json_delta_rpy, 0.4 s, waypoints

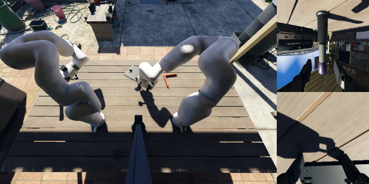R 357 -42 15, 0 0 -100, 61 79 0, 89. L 332 618 158, -65 72 -26, -74 -67 0, 56. Camera -97 0 788, 46 0 -89, 0 -100 0

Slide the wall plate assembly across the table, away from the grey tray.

{"right": {"position": {"x": -0.1, "y": 0.0, "z": 0.0}}, "left": {"position": {"x": 0.1, "y": -0.1, "z": 0.0}}}
